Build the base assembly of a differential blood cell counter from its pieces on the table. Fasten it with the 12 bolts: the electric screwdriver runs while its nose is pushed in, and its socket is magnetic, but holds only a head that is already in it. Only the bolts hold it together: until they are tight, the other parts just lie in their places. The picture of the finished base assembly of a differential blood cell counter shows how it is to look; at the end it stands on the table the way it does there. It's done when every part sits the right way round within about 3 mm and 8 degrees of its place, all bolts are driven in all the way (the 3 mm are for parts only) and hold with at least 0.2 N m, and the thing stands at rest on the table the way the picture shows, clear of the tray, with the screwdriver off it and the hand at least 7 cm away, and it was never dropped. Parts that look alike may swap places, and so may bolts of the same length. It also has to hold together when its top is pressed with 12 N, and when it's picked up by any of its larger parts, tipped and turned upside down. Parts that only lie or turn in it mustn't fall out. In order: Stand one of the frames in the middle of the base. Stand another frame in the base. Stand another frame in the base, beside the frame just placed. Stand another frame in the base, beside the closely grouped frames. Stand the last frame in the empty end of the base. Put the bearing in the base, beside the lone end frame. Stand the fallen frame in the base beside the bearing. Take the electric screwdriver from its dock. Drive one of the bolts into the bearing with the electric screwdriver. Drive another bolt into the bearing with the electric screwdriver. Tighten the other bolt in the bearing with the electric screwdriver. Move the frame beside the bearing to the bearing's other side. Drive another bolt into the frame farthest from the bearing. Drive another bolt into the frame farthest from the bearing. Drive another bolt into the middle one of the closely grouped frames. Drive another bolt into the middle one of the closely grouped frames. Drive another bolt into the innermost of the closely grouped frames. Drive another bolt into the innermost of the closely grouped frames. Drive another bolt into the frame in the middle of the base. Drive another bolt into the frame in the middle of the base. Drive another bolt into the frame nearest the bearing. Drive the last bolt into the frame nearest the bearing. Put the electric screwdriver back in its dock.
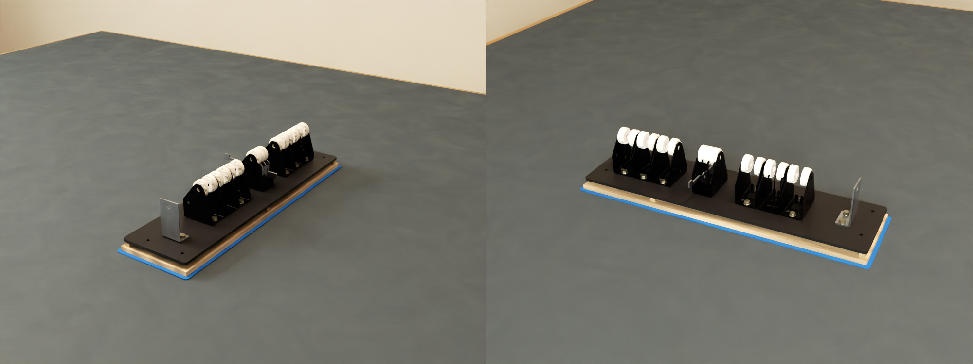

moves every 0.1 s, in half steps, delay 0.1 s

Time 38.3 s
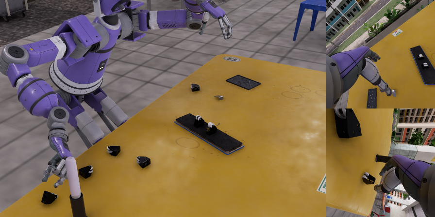C528 R404710519454557432583500444022t515521625i515572626m506543574r490540566e360638607 L548638669500600500416500554096t515512623i521394624m504394625r487393622e534640737

R496546487
R494538487
R493528490
R493518491
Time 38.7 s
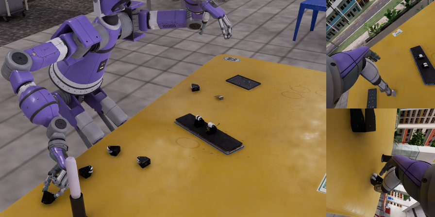C528 R403717517454557432583500444022t515521625i515572626m506543574r490540566e362642605 L548638669500600500416500554096t515512623i521394624m504394625r487393622e534640737

R496514493
R498510494
hold
hold
